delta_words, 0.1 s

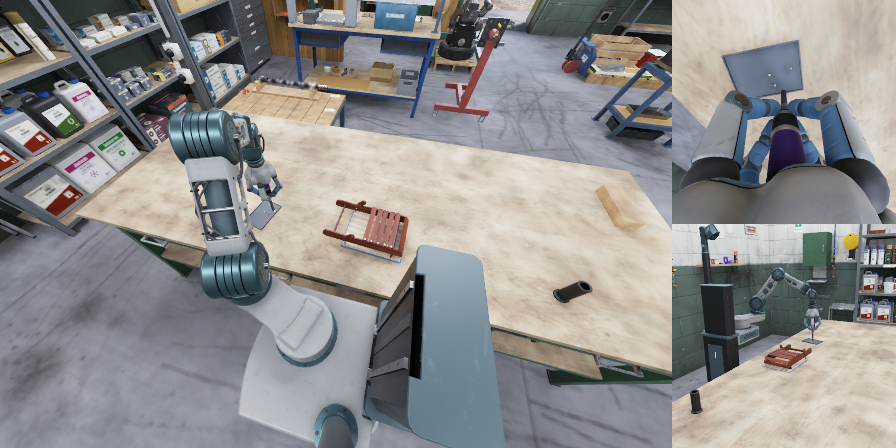R -273 654 623, 0 100 3, 99 0 13, 20, tips 0 -20 155, 20 0 155, 0 19 155, -19 0 154. Base. Head -75 54. Camera 776, 0 81 59, 100 0 0

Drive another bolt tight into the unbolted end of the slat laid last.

R right 2 up 3 near 2 tipaway 0 close 15t500524485i462490472m502471481r535490474 B500500500
